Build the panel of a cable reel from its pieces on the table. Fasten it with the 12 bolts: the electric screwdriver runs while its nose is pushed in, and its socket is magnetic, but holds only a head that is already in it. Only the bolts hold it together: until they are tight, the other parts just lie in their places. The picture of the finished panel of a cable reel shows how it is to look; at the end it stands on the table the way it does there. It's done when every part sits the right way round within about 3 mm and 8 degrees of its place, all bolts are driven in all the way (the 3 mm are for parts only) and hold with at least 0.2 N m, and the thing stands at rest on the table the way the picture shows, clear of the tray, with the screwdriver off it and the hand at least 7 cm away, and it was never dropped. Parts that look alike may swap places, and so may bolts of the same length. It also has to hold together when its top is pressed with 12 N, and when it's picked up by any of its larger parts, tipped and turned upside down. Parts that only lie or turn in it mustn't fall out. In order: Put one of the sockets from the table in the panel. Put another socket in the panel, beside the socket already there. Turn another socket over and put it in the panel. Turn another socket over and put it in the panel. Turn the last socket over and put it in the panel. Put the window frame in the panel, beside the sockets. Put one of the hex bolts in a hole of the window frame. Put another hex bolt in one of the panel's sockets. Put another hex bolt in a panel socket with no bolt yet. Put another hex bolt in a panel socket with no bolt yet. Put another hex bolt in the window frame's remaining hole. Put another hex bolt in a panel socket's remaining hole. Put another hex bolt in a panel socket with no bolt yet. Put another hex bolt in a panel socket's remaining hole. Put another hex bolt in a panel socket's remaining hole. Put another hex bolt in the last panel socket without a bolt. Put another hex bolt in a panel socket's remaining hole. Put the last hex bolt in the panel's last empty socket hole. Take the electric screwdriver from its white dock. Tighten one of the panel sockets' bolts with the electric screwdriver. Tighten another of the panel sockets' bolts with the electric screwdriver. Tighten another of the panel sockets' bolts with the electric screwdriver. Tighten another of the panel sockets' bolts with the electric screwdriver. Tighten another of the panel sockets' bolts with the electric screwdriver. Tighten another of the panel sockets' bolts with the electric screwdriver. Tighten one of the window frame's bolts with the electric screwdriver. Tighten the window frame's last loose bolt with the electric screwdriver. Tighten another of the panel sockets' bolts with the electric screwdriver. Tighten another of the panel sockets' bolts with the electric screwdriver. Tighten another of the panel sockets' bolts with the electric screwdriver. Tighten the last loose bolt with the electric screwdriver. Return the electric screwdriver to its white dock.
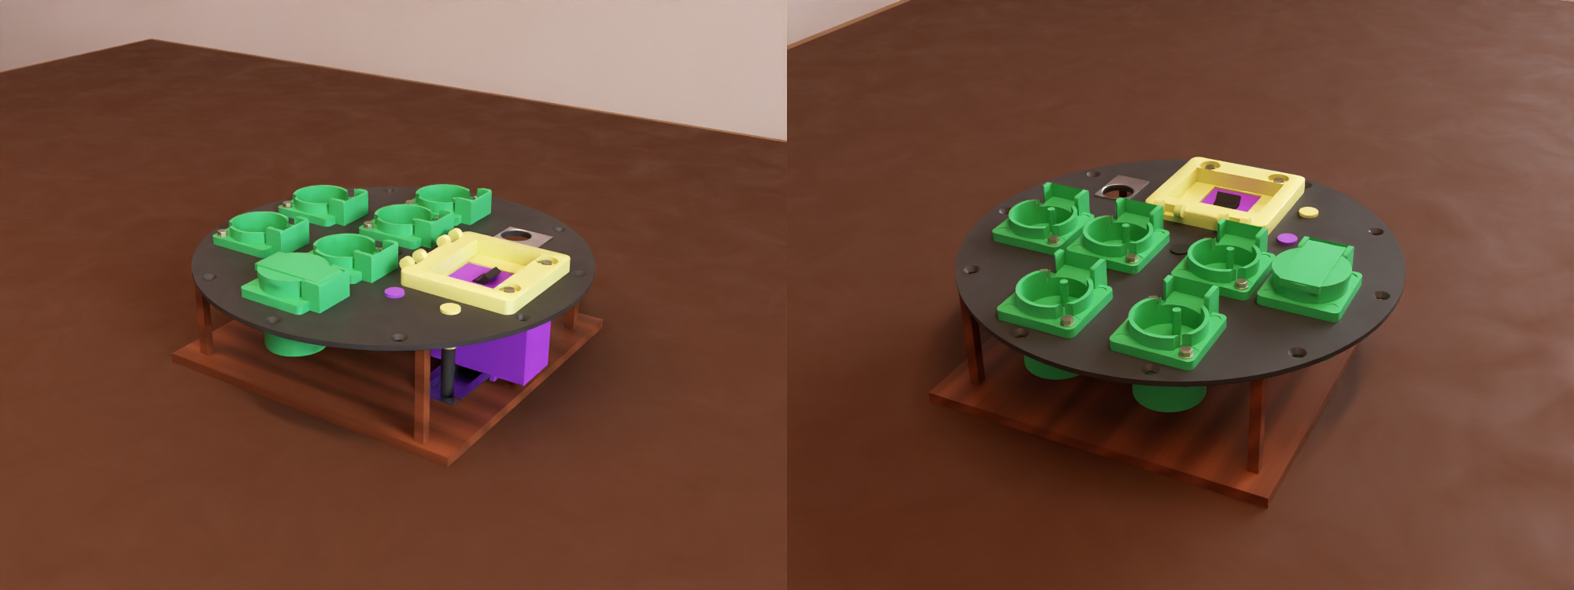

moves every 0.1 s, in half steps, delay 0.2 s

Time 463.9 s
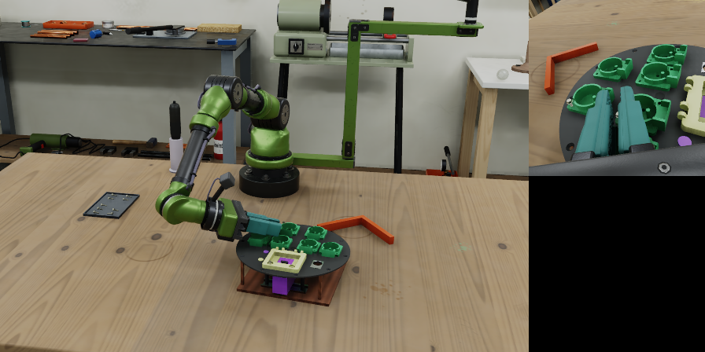C521 R507653572594530519519500402010e476592621

R448478532486496504500
R429490545478490510500
R424500549467484513500
R424506547459480516500
R430508543457478518500
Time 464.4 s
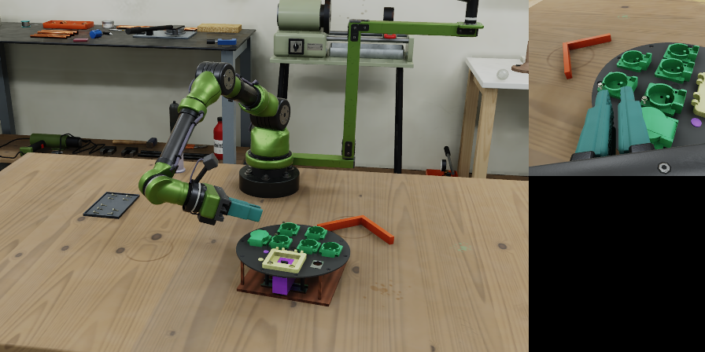C521 R495648580591537519525488404010e471585626

R437510541457474518500
R439512540457472518500
R440510538459470518500
R439510540460468519500
R441510540462466520500
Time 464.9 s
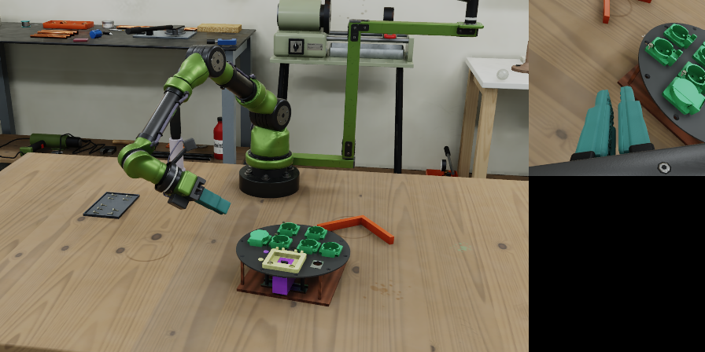C521 R476651591579558519549458424010e465577636

R443512541463464518500
R442512538465462518500
R440512538467462519500
R440512538469460519500
R439512540471458518500
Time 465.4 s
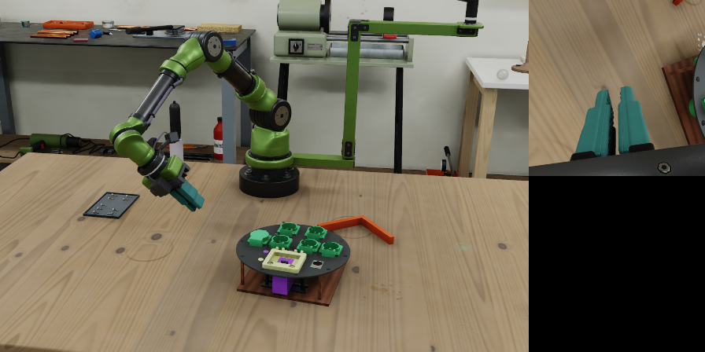C521 R460654602561577519577448462010e463570645

R440512538473458519500
R441512540475456519500
R441512540477454520500
R442512538479454521500
R442510538481454521500
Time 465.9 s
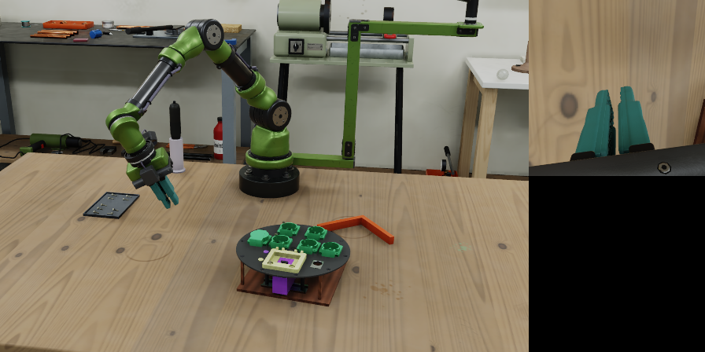C521 R444657613540590517590459510010e463565653

R440508538483454520500
R440508538485452520500
R441510540489452522500
R441510540491452522500
R442510538493450521500
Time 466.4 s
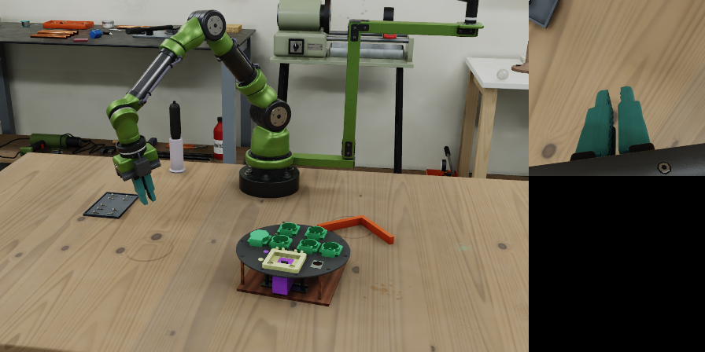C521 R428660623515598513581480555010e464560661

R440508538495450522500e512490510
R437510539497452522500
R435514540499454523500e503496503
R429518545502458521500e497502497
R432522543503466518500
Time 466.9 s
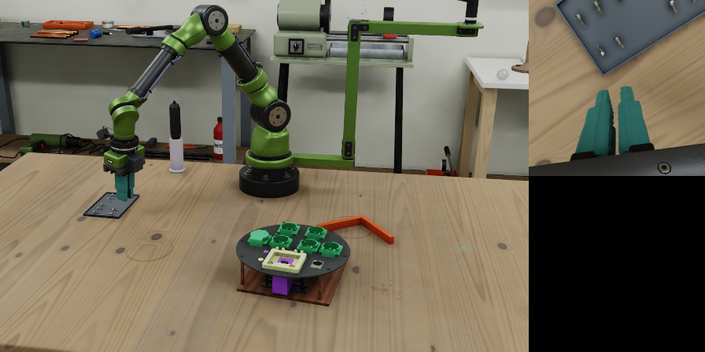C521 R411663634490599509550497586010e465558665

R439526541501478511500e478516495
R452528531500488506500
R472526516
R487520508
R495510503
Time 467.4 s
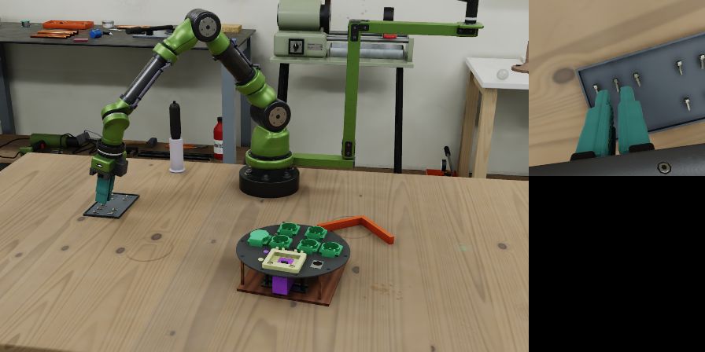C521 R396669644477597507529500596010e461561665

hold
hold
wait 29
R493500502
R484502503502498501500
R482504505
